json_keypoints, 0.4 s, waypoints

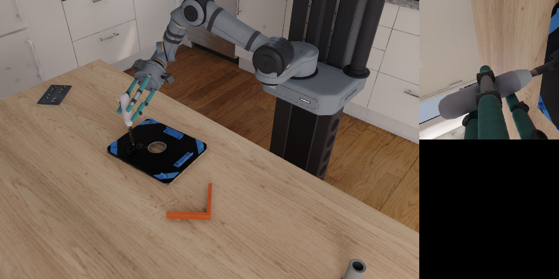R 574 -306 939, 90 33 -29, -6 -55 -83, 45. Base. Camera 1122 573 1651, -56 -52 -64, -68 73 0
{"arm": {"points": [466.8, -346.4, 974.0, 576.4, -288.4, 965.6, 572.3, -324.2, 912.1]}, "base": [0.0, 0.0, 0.000]}

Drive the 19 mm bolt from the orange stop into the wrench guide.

{"arm": {"points": [466.8, -346.5, 968.9, 576.0, -292.5, 954.8, 572.8, -320.4, 913.0]}, "base": [0.0, -0.4, 0.000]}
